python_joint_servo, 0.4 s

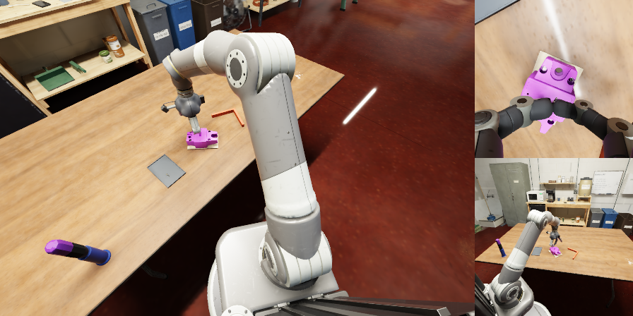R joints -6 39 21 83 -34 74 -3, 630 215 89, -6 1 -100, 98 20 -6, 0, tips 0 -13 158, 30 118 163, 0 8 160, -30 117 163. Torso joints 623. Base. Camera 10 143 720, 56 -11 -82, -19 -98 0
arm.servo_j([-0.096, 0.680, 0.373, 1.457, -0.585, 1.298, -0.060])
arm.gripper.move(0.000)
arm.move_thumb(0.000, -0.013, 0.158)
arm.move_index(0.030, 0.118, 0.163)
arm.move_middle(0.000, 0.008, 0.160)
arm.move_ring(-0.030, 0.117, 0.163)
torso.move(0.623)
base.move(0.000, 0.000, 0.000)

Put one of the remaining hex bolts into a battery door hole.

arm.servo_j([-0.107, 0.695, 0.360, 1.432, -0.610, 1.315, -0.073])
arm.move_thumb(0.000, -0.011, 0.157)
arm.move_middle(0.000, 0.007, 0.159)
arm.move_ring(-0.030, 0.117, 0.164)
